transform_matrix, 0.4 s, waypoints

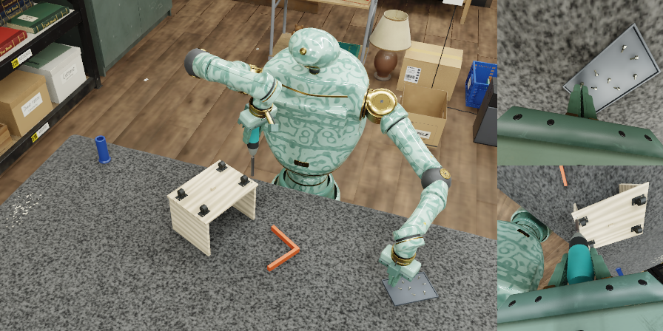R 440 -112 1126, -13 -22 -97, 86 -50 0, 37. L 567 407 784, 0 0 -100, 39 92 0, 2. Base. Camera 1602 268 2087, -71 -24 -66, -33 94 2
right matrix: 0.488 0.864 -0.129 0.440 0.836 -0.504 -0.216 -0.112 -0.251 -0.003 -0.968 1.126; gripper: 0.037
left matrix: -0.920 0.393 -0.001 0.567 0.393 0.920 -0.005 0.407 -0.001 -0.005 -1.000 0.784; gripper: 0.002
base: 0.000 0.000 0.000

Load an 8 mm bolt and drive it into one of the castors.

right matrix: 0.204 0.977 -0.053 0.462 0.944 -0.211 -0.252 -0.068 -0.258 0.002 -0.966 1.144; gripper: 0.000
left matrix: -0.997 0.055 -0.058 0.552 0.068 0.966 -0.250 0.332 0.042 -0.253 -0.966 0.825; gripper: 0.000
